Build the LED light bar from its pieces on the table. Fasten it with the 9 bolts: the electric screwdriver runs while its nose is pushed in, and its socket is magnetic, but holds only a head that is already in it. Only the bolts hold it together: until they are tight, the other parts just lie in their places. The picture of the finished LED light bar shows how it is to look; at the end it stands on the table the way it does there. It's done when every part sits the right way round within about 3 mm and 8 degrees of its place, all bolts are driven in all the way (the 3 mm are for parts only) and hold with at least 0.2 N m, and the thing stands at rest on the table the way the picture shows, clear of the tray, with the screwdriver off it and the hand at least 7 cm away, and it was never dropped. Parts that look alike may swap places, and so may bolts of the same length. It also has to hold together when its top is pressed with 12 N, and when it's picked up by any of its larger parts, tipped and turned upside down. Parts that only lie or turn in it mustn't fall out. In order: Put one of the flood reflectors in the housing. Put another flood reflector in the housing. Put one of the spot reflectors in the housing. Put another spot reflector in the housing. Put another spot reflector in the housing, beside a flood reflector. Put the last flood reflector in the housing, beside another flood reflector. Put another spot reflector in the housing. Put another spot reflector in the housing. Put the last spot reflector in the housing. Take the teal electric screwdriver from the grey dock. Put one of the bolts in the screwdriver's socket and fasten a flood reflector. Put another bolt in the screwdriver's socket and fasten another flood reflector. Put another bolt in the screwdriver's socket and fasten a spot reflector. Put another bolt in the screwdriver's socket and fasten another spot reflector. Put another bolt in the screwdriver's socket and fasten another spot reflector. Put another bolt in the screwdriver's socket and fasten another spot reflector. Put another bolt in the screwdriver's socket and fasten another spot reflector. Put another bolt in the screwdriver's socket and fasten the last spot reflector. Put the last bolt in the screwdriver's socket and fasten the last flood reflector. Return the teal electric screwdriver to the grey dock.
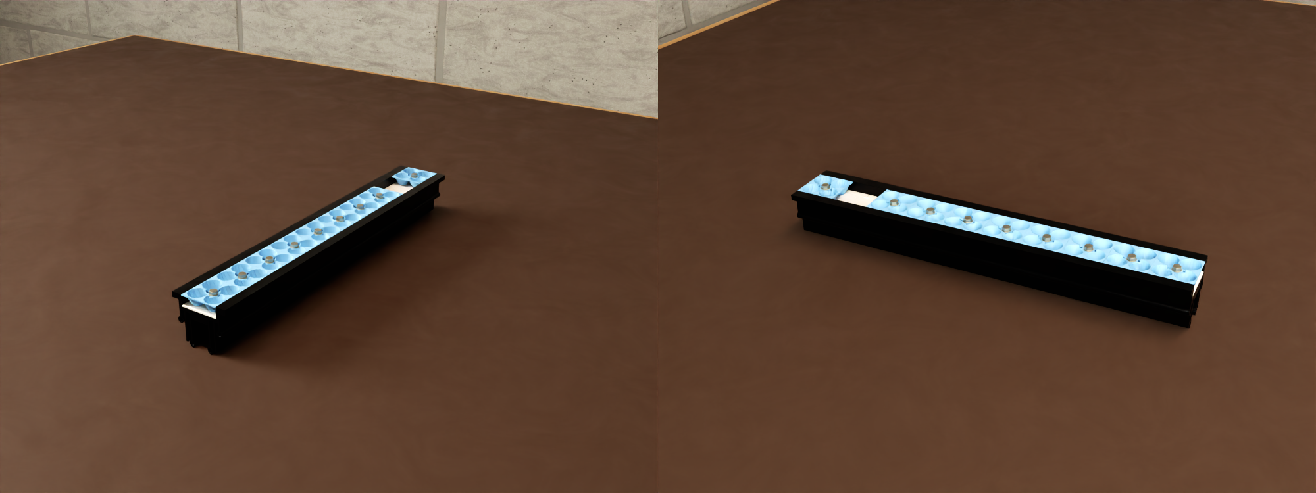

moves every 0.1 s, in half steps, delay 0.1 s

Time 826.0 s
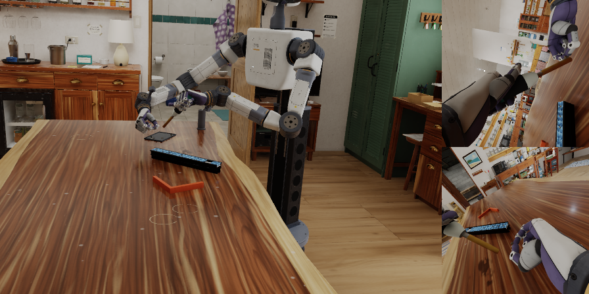C516 R435624735571552452444500417000t518541606i520553607m507545562r490543556l478542551e461586844 L460597709452554431582555486000t567405578i521468580m506474565r489475557l473473551e579604714

R500524500501500502500 L484514494
R500522500 L486512505
R500520500 L489514508
R500514500 L491514509
R500510500 L493510507
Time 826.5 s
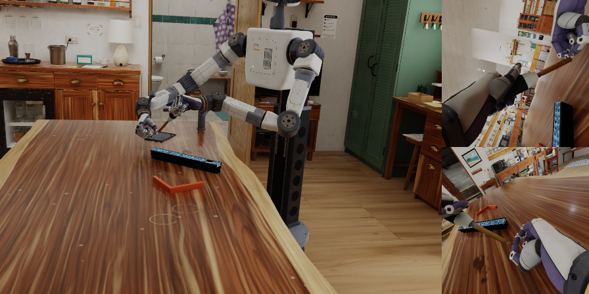C516 R435630735570553452444500417000t518541606i520553607m507545562r490543556l478542551e463588842 L455601707452554431582555486000t567405578i521468580m506474565r489475557l473473551e577604715

R499506498t501506497 L495506506
L496502505
hold
hold
hold
hold
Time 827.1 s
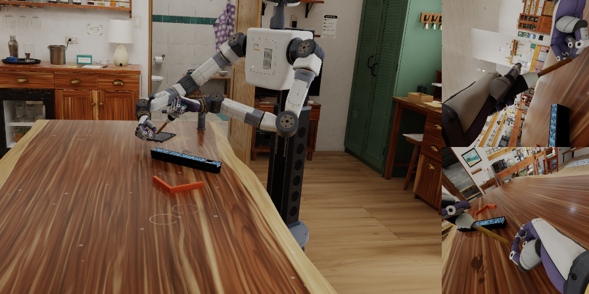C516 R435631735570553452444500417000t518541606i520553607m507545562r490543556l478542551e463589841 L454603708452554431582555486000t567405578i521468580m506474565r489475557l473473551e576605716

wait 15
L497500500
L493500497
L492502499
L493506505
L496508508
L499506508
